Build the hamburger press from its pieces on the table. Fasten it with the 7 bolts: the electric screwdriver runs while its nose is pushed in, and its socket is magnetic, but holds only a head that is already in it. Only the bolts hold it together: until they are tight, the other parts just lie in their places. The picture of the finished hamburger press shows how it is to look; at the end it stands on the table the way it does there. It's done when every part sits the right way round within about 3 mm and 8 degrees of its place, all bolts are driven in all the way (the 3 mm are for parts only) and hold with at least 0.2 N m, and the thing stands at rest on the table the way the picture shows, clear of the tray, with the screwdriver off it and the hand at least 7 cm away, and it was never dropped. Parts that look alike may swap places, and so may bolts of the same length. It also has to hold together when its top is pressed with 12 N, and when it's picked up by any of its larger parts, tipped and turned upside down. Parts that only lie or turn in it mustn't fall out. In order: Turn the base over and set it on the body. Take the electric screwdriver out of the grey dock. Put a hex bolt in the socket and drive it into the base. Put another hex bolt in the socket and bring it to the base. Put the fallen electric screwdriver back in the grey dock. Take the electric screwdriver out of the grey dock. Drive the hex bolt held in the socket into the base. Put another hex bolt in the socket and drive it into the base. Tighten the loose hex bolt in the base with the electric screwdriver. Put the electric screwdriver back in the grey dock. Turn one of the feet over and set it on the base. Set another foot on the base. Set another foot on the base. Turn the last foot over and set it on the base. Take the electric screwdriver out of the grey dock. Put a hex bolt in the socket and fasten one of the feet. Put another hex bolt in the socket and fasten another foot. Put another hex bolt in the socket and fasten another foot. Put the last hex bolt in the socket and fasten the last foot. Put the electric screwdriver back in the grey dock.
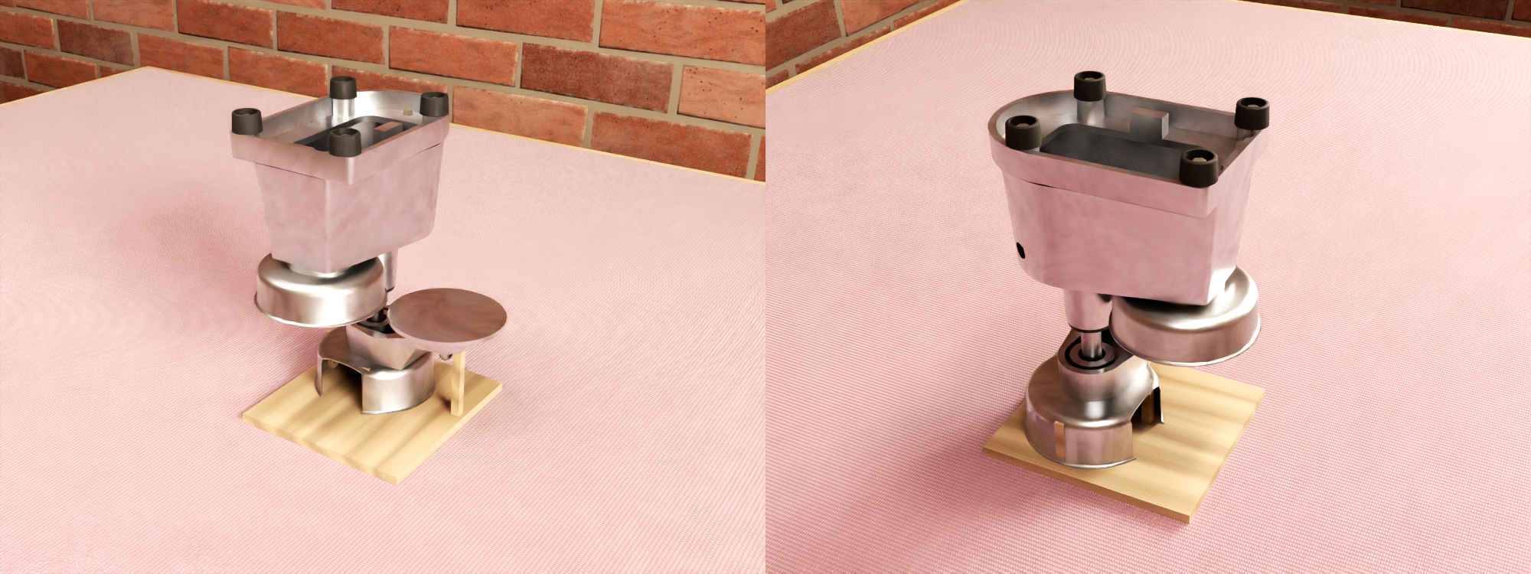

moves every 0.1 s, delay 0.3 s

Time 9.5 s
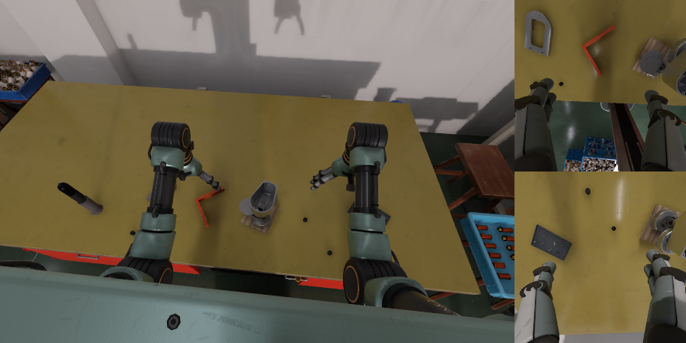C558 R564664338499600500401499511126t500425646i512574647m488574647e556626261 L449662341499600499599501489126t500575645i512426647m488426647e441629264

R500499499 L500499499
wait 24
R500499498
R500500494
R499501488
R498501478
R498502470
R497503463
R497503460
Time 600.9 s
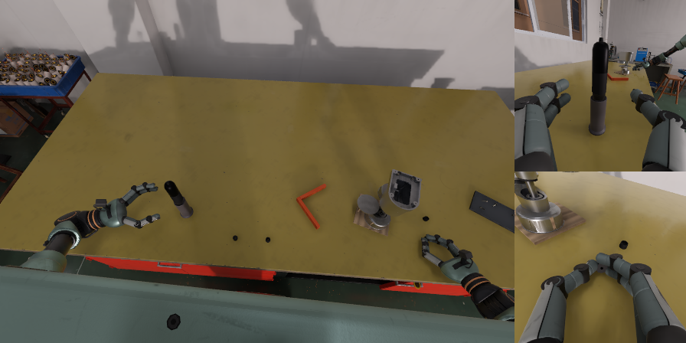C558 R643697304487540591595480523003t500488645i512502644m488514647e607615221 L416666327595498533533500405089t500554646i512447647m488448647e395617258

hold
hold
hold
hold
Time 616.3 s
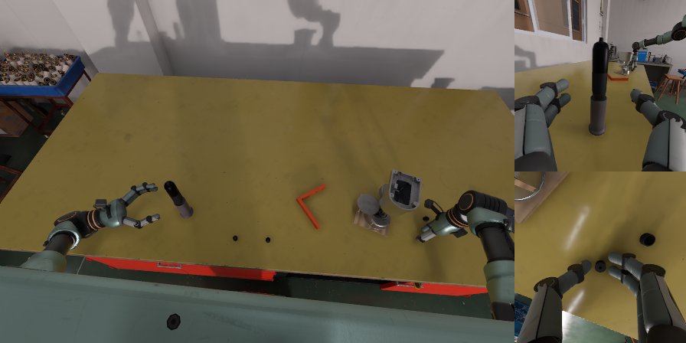C558 R642698308500600501586500551024t500479646i512520647m488520647e609613241 L416666327595498533533500405089t500554646i512447647m488448647e395617257

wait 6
Rt500505500i500495500m500494500
hold
Rt500505500i500495500
Rt500505500i500494500m500494500
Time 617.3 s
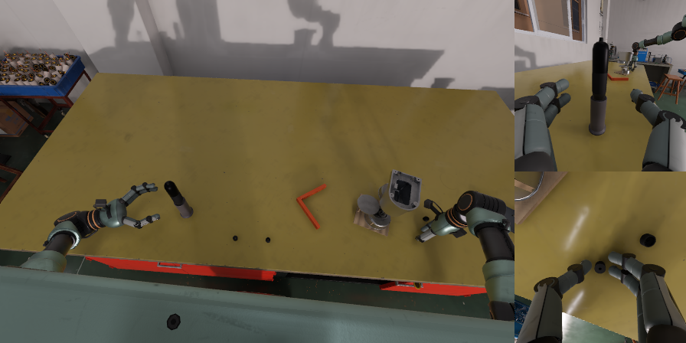C558 R642698308500600501586500551023t500480646i512519647m488519647e609613241 L416666327595498533533500405089t500554646i512447647m488448647e395617257

Rt500505500i500495500m500494500
Rt500501500i500494500m500499500
R500500499i500494500
R500500499t500500499i500494500
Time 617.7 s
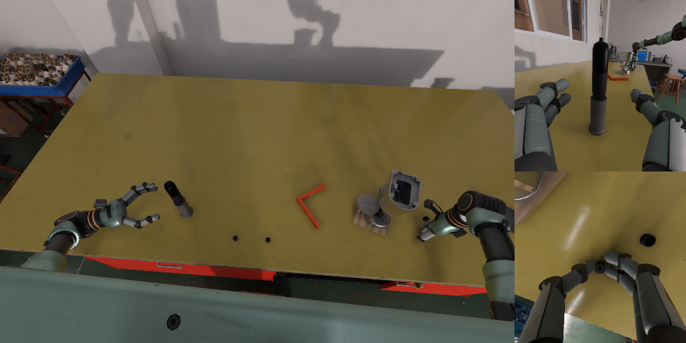C558 R642698308500600501586500551011t500485646i512513647m488514648e609613241 L416666327595498533533500405089t500554646i512447647m488448647e395617258

R500499499t500502499i500497500m500497499
Rt500506498i500498498m500494498
Rt500509497i500497497m500492497
Rt500510496i500496497m500491496
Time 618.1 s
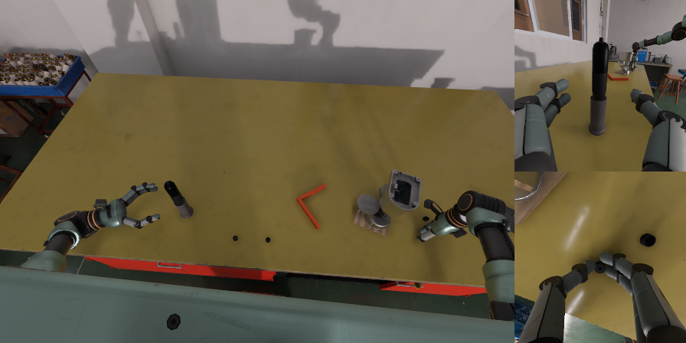C558 R642698308500600501586500551009t500484646i512507647m488514647e609613241 L416666327595498533533500405089t500554646i512447647m488448647e395617258

Rm500490497
Rm500489496
Rt500507498
Rt500506498
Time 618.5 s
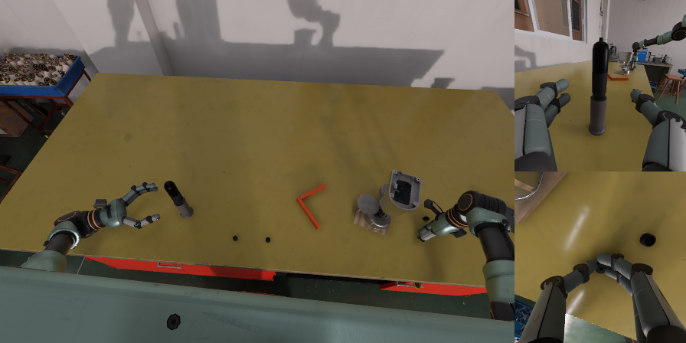C558 R642698308500600501586500551004t500488645i512503644m488514647e609613241 L416666327595498533533500405089t500554646i512447647m488448647e395617258

hold
R499497499502500500500
R499496499504501501500
R500495497511502502500
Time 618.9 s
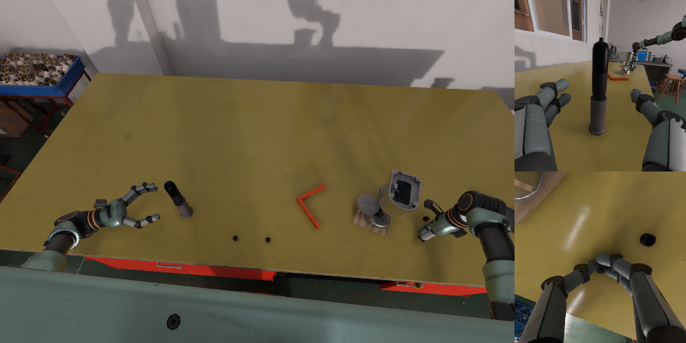C558 R642698308500600501586500551004t500488645i512502644m488515648e609613241 L416666327595498533533500405089t500554646i512447647m488448647e395617257

R502494496520503503500
R501496493528503506500
R500497492532504507500
R500498493530504507500
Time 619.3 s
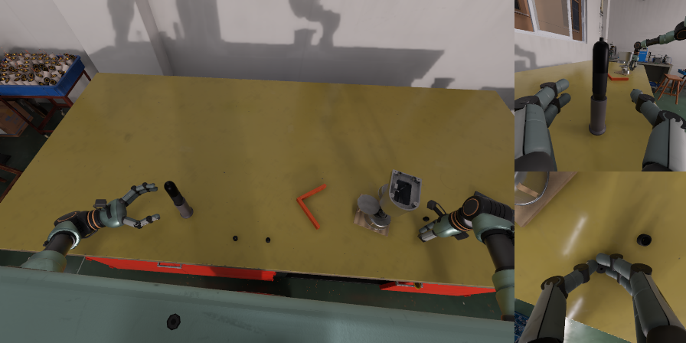C558 R642697308498599516587494549004t500488645i512502644m488515648e613611231 L416666327595498533533500405089t500554646i512447647m488448647e395616257

R501499496524503506500m500488495
R501500497520503505500
R501500497519503505500
R501501495519503505500
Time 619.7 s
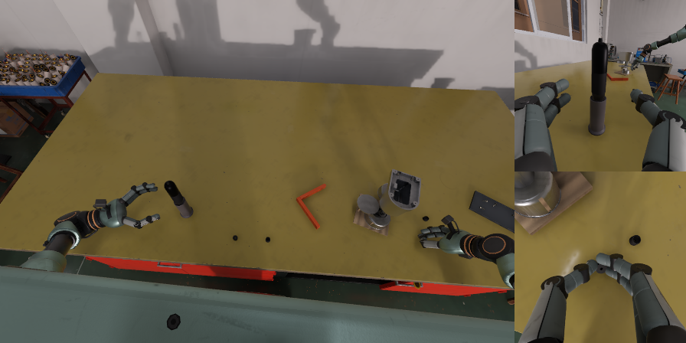C558 R642696308491584553590484540004t500488645i512502644m488514648e617604216 L416665327595498533533501405089t500554646i512447647m488448647e395617258

R501501496518502504500
R500501497517502504500
R500501498518502505500
R500503498520502505500
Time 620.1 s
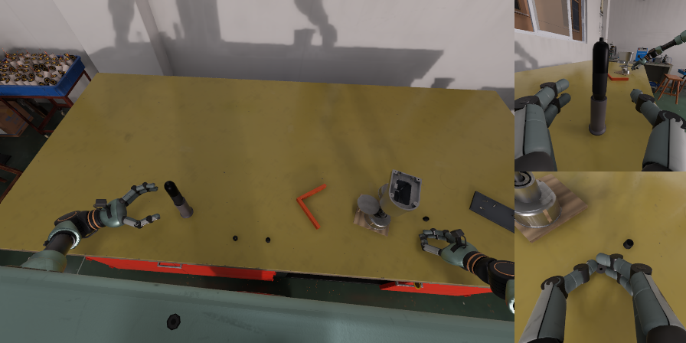C558 R642696307489567573593481532004t500488645i512502644m488514647e615606212 L416666327595498533533500405089t500554646i512447647m488448647e395617258

R500503498521501505500
R500503499518501504500
R500501499512501503500
R499501499507501502500
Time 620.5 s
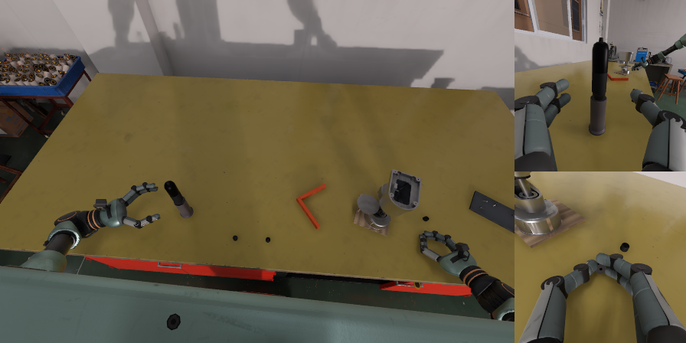C558 R643697307487545589595480524004t500488645i512502644m488514647e609613218 L416666327595498533533500405089t500554646i512447647m488448647e395617258

hold
hold
hold
hold
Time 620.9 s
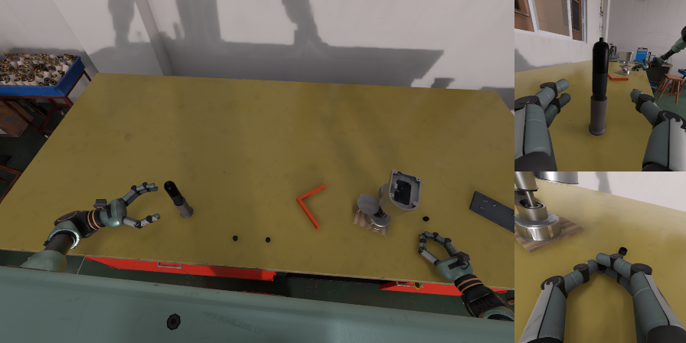C558 R643697307487533593596480520004t500488645i512502644m488514647e606616226 L416666327595498533533500405089t500554646i512447647m488448647e395617258

hold
R500499499
R500499498
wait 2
R500499499
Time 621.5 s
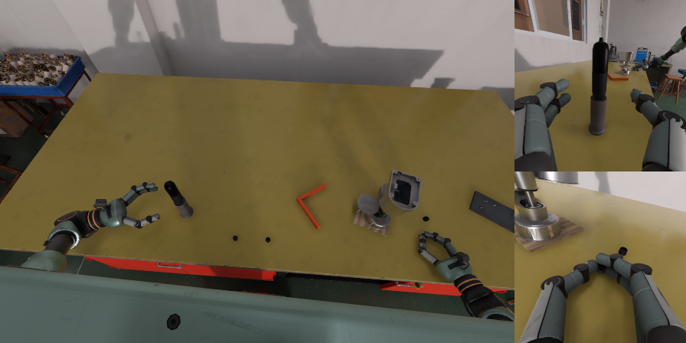C558 R643697307487533593596480520004t500488645i512502644m488514647e606616226 L416666327595498533533500405089t500554646i512447647m488448647e395617258

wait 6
Rt500505498m500490496
Rt500502499m500496498
Rt500499500i500501500m500501500
Rt500498500i500502500m500502500
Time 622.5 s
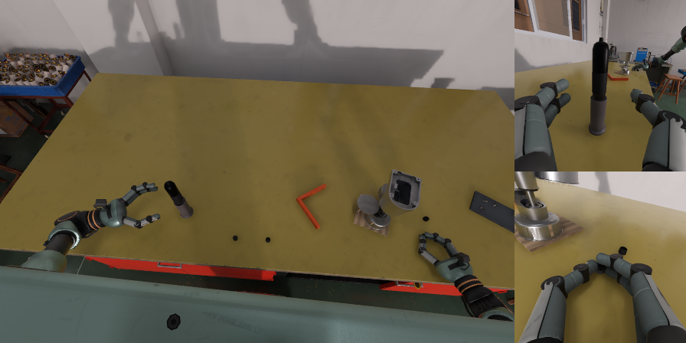C558 R643697306487533593596480520004t500488645i512502644m488514647e606616226 L416666327595498533533500405089t500554646i512447647m488448647e395617258

Rt500497500i500504500m500503500
Rt500496500i500505500m500504500
Rt500493500i500512502m500506500
Rt500495500i500512502m500503499
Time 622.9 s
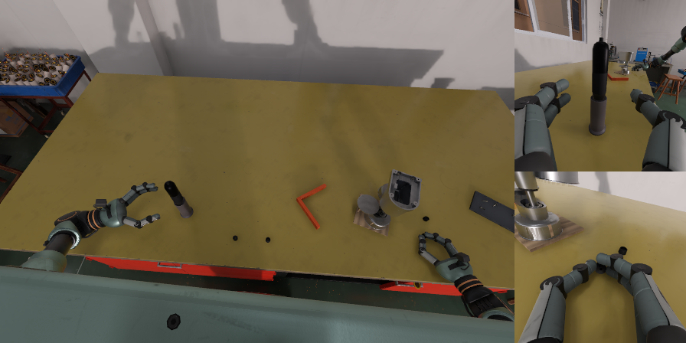C558 R643697306487533593596480520007t500485645i512503644m488516647e606616226 L416666327595498533533500405089t500554646i512447647m488448647e395617258

Ri500511502
hold
Ri500504501
hold
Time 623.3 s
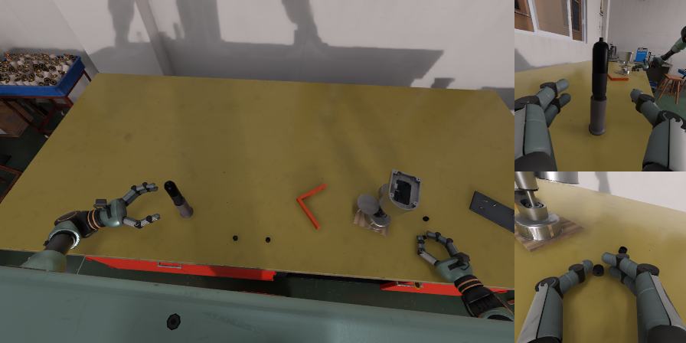C558 R643697306487533593596480520021t500479645i512514645m488520647e606616226 L416666327595498533533500405089t500554646i512447647m488448647e395617258

hold
R500499499498500499500
R500499500496500498500
R501497501490499497500
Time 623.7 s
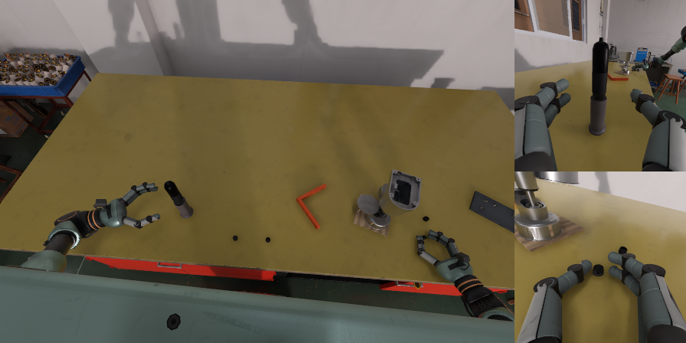C558 R643697306487533593596480520024t500479645i512519646m488520646e606616226 L416666327595498533533500405089t500554646i512447647m488448647e395617258

R500496502484498496500
R499495502480498495500
R499497502481498494500
R500497502482498494500
